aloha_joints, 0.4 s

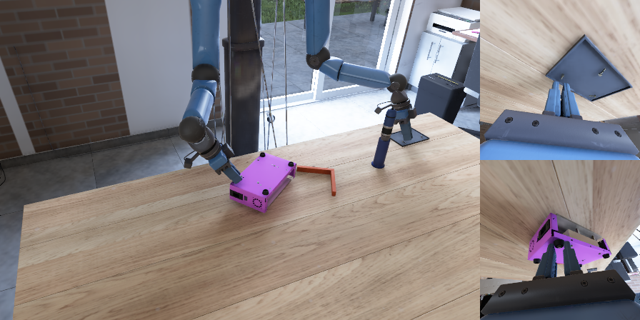R joints 25 12 80 33 -100 -102, 490 -271 849, 10 56 -83, -99 16 -1, 18. L joints 41 0 88 5 -63 -10, 428 492 795, 36 22 -90, -53 85 0, 8. Torso joints 745. Base. Camera 1356 -606 1547, -77 31 -56, 37 93 0
[0.708, -0.002, 1.534, 0.085, -1.102, -0.174, 0.08, 0.430, 0.204, 1.395, 0.583, -1.745, -1.784, 0.19, 0.745, 0.000, 0.000, 0.000]

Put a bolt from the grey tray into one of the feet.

[0.708, -0.001, 1.534, 0.085, -1.101, -0.174, 0.09, 0.430, 0.204, 1.395, 0.583, -1.745, -1.783, 0.30, 0.745, 0.000, 0.000, 0.000]
